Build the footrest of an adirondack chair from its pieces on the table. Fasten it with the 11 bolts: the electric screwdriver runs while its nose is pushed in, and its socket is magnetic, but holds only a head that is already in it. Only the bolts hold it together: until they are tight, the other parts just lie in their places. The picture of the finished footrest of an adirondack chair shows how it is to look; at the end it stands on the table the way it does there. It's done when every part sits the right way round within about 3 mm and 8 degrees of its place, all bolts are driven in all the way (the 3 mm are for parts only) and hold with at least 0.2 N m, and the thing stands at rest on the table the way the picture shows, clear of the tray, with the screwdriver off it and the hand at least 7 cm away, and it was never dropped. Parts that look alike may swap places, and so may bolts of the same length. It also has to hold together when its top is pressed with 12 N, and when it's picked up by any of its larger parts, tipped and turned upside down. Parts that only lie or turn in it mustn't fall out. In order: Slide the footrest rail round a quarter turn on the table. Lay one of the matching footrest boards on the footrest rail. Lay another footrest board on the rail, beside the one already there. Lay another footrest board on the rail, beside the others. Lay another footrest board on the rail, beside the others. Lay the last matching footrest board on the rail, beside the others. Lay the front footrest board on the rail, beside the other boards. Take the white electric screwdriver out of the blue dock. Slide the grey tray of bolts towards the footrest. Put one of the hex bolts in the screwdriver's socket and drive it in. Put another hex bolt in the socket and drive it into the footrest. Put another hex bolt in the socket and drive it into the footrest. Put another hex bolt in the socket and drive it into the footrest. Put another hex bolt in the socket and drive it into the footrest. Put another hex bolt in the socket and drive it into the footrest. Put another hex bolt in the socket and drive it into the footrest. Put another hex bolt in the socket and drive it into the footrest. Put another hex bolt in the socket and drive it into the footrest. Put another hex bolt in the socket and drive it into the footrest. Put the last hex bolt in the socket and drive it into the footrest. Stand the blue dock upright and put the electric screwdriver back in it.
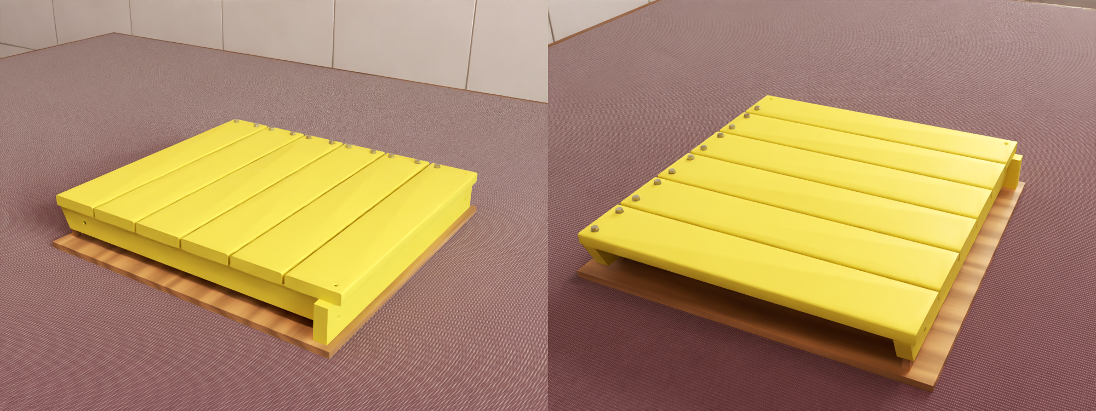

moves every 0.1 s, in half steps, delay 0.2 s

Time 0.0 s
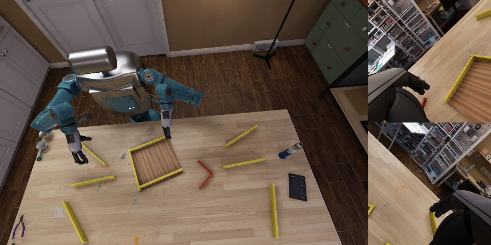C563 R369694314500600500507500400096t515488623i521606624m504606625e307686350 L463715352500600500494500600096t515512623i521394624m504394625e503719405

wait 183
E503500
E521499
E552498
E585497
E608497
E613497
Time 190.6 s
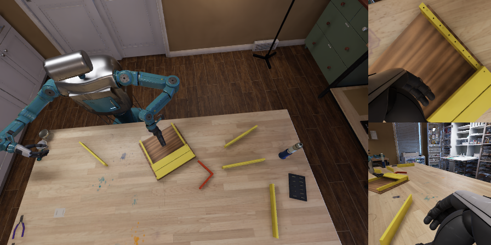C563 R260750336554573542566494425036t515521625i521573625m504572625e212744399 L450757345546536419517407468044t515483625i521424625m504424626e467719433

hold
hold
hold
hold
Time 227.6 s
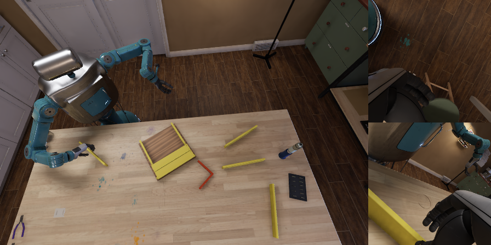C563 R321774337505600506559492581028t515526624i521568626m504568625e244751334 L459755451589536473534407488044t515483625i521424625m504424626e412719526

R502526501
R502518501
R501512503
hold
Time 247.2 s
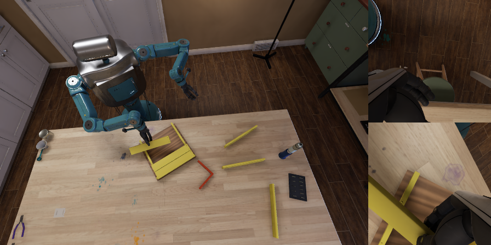C563 R429763346533555423498581558005t515534624i521554626m504556625e350727368 L505755432576536446528407478044t515483625i521424625m504424626e485719519

R571510483475476503500e551478531
R560518487479480502500e543476529
R547522491484484501500e536482525
R532526494490488500500
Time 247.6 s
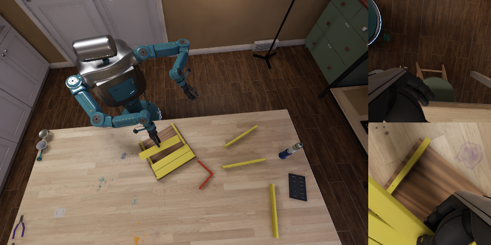C563 R445764342546541421487591540005t515534624i521554626m504556625e361723375 L505755432576536446528407478044t515483625i521424625m504424626e485719519

R519528496494494501500
R509526498
R504518501
hold
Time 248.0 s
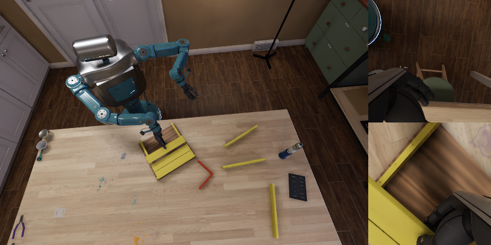C563 R452769340551536421483593532005t515535624i521554626m504556625e365723379 L505755432576536446528407478044t515483625i521424625m504424626e485719519

R500502500
hold
hold
hold
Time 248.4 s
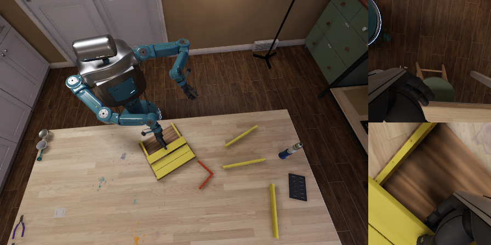C563 R452771341551536422484593532005t515535624i521554626m504556625e365724380 L505755432576536446528407478044t515483625i521424625m504424626e485718519

hold
Rm500496499
hold
hold
Rm500495498
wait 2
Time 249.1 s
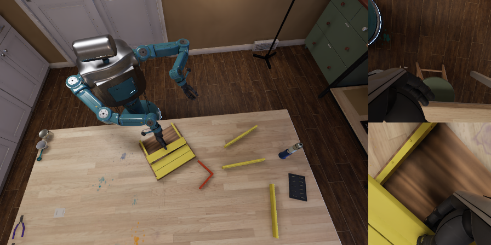C563 R452771341551536422484593532005t515535624i521554626m504556626e365724380 L505755432576536446528407478044t515483625i521424625m504424626e485718519

hold
hold
hold
hold
hold
hold
hold
hold
hold
hold
hold
hold
hold
hold
Rt503518494
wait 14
Rm500495497
hold
hold
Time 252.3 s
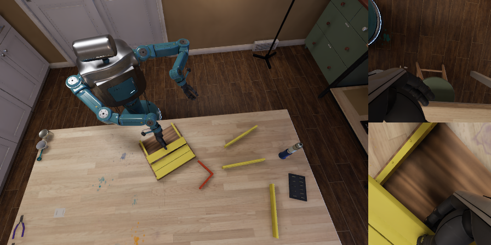C563 R452771341551536422484593532005t515535624i521554626m504556626e365724380 L505755432576536446528407478044t515483625i521424625m504424626e485718519

hold
Rm501496498
hold
hold
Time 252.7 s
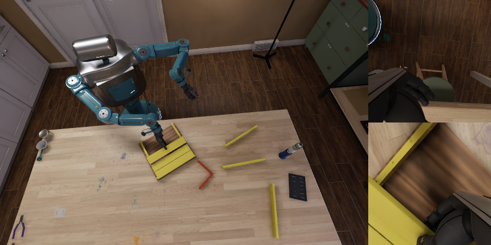C563 R452771341551536422484593532005t515535624i521554626m503556625e365724380 L505755432576536446528407478044t515483625i521424625m504424626e485718519

Rm500495498
R500502500
R500504500
R500510500500500498500
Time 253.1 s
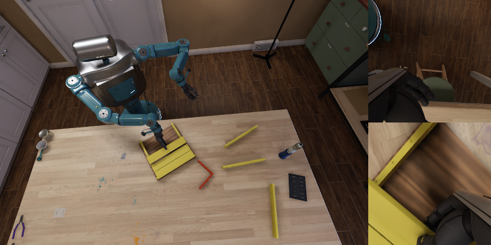C563 R452771341551536422484593532005t515535624i521554626m504556625e365724380 L505755432576536446528407478044t515483625i521424625m504424626e485718519

R500516498
R500520498502500498500
R500520498502500498500
R500516500
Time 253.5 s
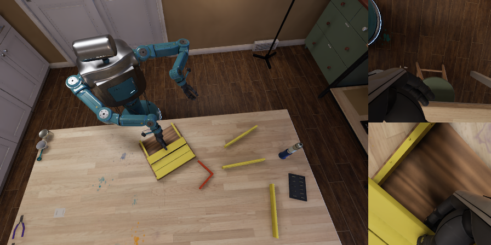C563 R452774340551536422484593533005t515535624i521554626m504556625e365726380 L505755432576536446528407478044t515483625i521424625m504424626e485718519

R498512500
R498510500
R498512500
R500512502
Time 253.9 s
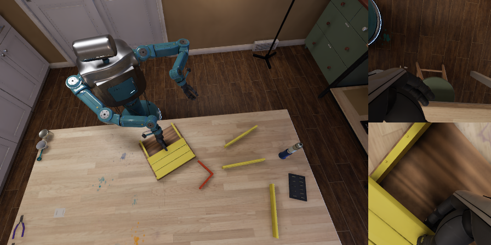C563 R452777340551536422485593533005t515535624i521554626m504556625e365727380 L505755432576536446528407478044t515483625i521424625m504424626e485718519

R500512502
R500510502
R500510500
hold
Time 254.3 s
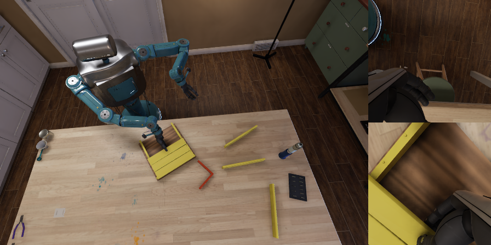C563 R452779340551535422485593533006t515535624i521554626m504556625e365728381 L505755433576536446528407478044t515483625i521424625m504424626e485718519

R500508500502502500500
hold
hold
hold
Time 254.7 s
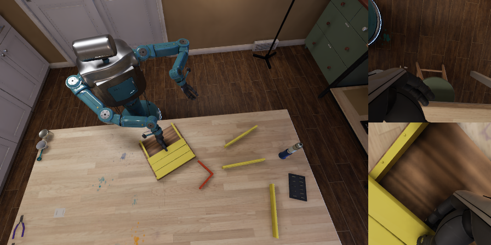C563 R452779340551535421486594533006t515534625i521554626m504556625e365728381 L505755433576536446528407478044t515483625i521424625m504424626e485718519

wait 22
Rt504518494
hold
hold
hold
hold
hold
hold
hold
hold
hold
hold
hold
hold
hold
hold
hold
hold
hold
hold
R500508502
R499506504
R501506506
hold
hold
R502506500
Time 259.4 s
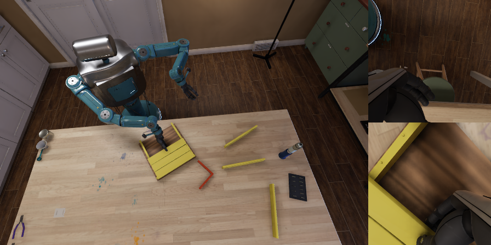C563 R452779341551535421486594533006t515534625i521554626m504556625e365728381 L505755432576536446528407478044t515483625i521424625m504424626e485718519

R503506496
R503504496
R503506496
R503504496t503518494
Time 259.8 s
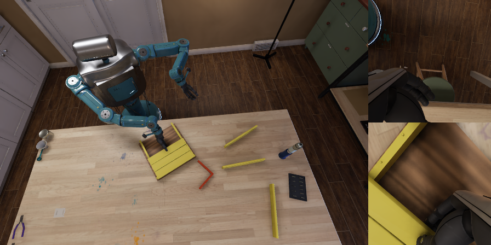C563 R452779340551535421486593533006t515534625i521554626m504556625e366728382 L505755433576536446528407478044t515483625i521424625m504424626e485718519

R502504498
R500504500
R498504502
hold
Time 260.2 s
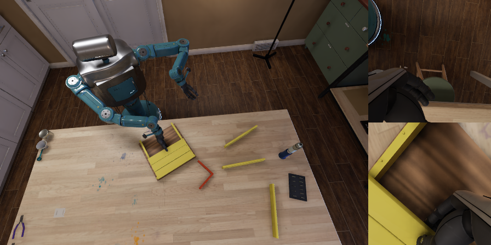C563 R452779340551535421486593533006t515534625i521554626m504556625e366728382 L505755433576536446528407478044t515483625i521424625m504424626e485718519

R500504502
R500504502
hold
hold
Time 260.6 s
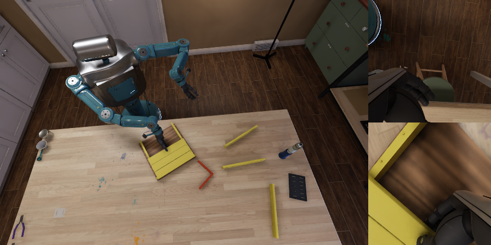C563 R452779340551535421486593533006t515534624i521554626m504556625e366728381 L505755432576536446528407478044t515483625i521424625m504424626e485718519

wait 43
Rm500494497
Rt503516495i499487495m500495498
Rt501507498i500494498m500498499
R500502500t500499500i500500499m501500500
R500500500i500501500m500501500e499492494
R500498500t500499500i500502500m500502500
Rt500499500i500502500m500502500
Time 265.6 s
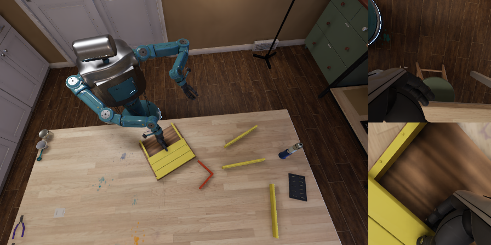C563 R452779341551536421486593533009t515532625i521555626m504557626e366728381 L505755433576536446528407478044t515483625i521424625m504424626e485719519

Rt500496500i500503500m500504500
R499498504i500508499m500505499
R496500509t500499500i500506500
R491498516
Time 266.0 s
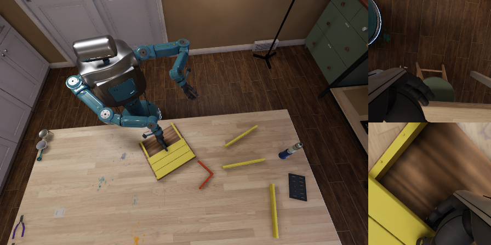C563 R452779340550536421486593533015t515530625i521559626m504560626e365727380 L505755433576536446528407478044t515483625i521424625m504424626e485719519

R485494524i500501500
R480484531t500495500i500506500m501506501
R477470534t500489500i500511500m501512501
R479452535t500488500i500512500m500512500
